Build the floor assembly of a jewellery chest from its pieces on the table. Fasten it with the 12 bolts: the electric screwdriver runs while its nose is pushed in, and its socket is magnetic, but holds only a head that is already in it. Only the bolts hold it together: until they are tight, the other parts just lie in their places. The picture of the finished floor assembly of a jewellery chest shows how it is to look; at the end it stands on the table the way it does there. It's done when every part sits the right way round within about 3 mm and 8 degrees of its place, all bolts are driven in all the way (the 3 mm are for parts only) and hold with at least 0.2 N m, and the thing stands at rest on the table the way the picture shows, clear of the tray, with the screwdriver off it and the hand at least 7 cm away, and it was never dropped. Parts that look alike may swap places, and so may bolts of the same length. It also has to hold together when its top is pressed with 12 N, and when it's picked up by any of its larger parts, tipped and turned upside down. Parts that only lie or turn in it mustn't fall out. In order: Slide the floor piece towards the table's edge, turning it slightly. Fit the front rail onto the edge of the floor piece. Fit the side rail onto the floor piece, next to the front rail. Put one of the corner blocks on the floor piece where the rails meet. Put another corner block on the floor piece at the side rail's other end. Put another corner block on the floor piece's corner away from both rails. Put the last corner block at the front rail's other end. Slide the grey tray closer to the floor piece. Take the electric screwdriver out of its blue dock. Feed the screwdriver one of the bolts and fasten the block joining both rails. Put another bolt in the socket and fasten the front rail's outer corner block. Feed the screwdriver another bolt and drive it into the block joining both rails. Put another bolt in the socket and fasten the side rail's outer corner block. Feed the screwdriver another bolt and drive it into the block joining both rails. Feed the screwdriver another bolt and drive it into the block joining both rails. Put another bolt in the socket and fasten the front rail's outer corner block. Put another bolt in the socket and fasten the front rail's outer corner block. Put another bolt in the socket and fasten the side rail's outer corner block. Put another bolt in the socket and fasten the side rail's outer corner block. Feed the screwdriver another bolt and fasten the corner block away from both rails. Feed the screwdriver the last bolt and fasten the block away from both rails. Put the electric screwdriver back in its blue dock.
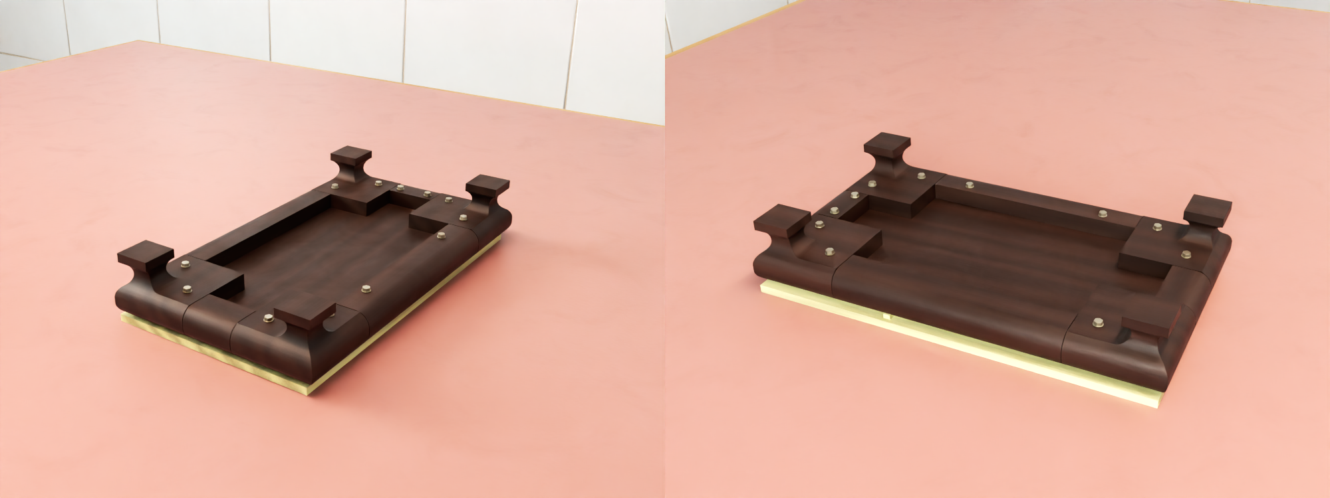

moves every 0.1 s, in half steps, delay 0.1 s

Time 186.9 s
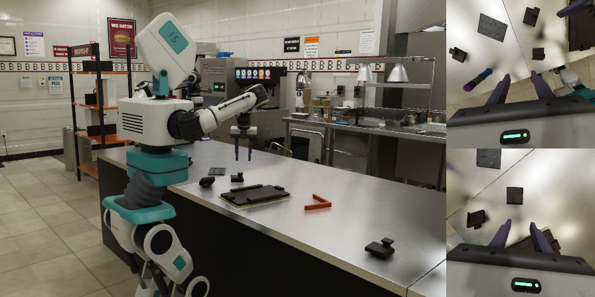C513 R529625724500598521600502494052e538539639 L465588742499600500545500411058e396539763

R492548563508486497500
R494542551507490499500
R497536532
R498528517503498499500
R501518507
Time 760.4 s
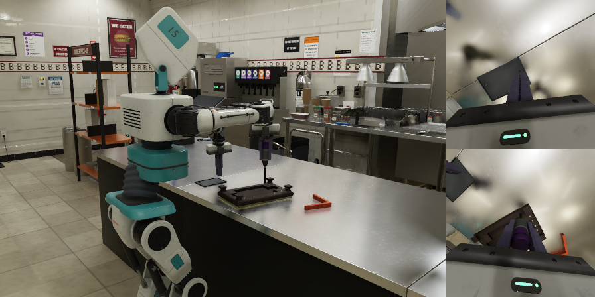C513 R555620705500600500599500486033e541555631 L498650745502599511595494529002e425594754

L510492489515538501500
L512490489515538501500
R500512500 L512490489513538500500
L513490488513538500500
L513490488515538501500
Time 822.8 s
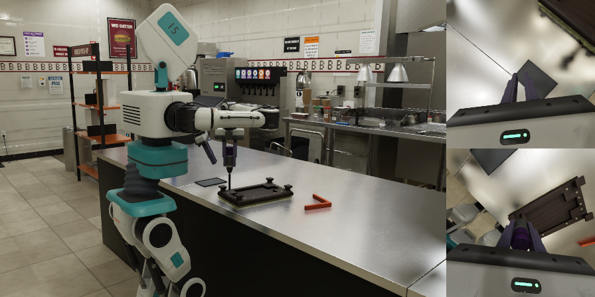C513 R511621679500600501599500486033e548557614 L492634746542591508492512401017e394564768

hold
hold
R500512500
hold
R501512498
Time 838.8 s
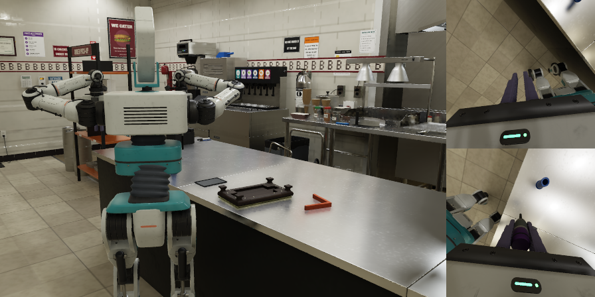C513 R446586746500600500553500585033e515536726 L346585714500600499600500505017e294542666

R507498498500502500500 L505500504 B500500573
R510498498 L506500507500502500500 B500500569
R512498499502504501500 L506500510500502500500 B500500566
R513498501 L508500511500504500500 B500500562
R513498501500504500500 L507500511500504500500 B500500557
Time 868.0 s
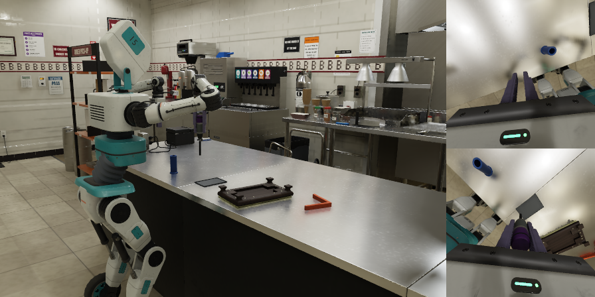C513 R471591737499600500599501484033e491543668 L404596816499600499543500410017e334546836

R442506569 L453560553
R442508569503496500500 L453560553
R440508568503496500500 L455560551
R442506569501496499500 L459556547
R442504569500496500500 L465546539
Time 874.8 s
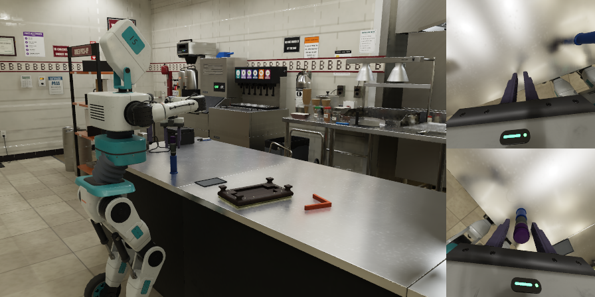C513 R430620785499600501600501493060e471551722 L386621837499600499543500410017e311558833

R500432500
R500438500
R500450500
R499462499
R500478500
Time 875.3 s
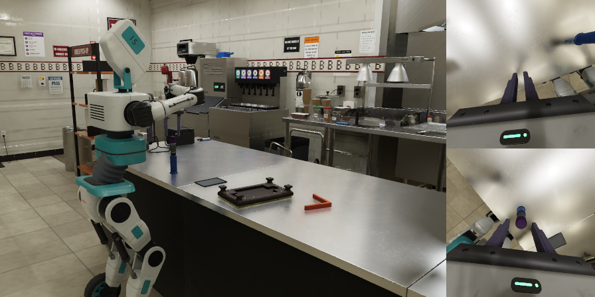C513 R430603785499600501600501493060e469543722 L386621837499600499543500410017e311558833

R500492500
hold
hold
hold
hold
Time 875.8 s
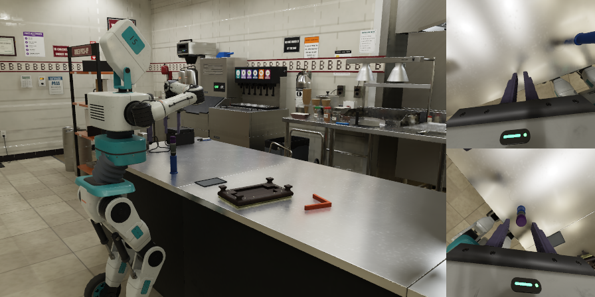C513 R430600785499600501600501493060e469541722 L386621837499600499543500410017e311558833

hold
hold
hold
hold
hold
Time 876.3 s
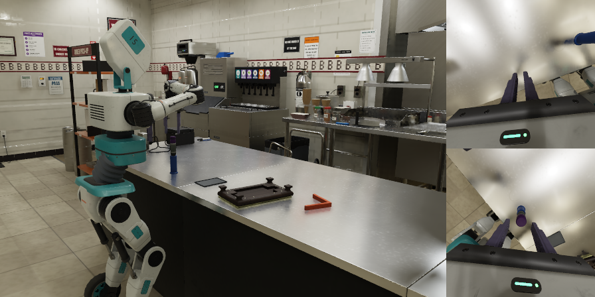C513 R430600785499600501600501493060e469541722 L386621837499600499543500410017e311558833

done
